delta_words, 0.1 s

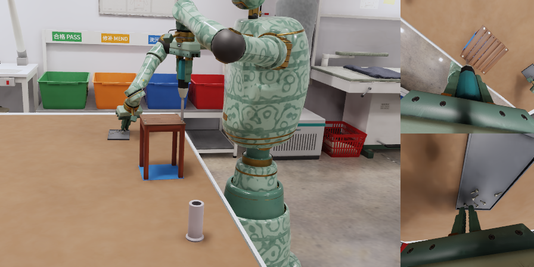R -325 563 1957, -28 87 42, -84 -1 -54, 8. L -44 236 1456, 0 100 0, -63 0 78, 34. Base. Camera 588, 1 28 96, 100 -5 0

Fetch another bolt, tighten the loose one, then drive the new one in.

R left 1 down 4 away 2 open 1 L down 3 near 1 tipaway 0 close 34 B500500500
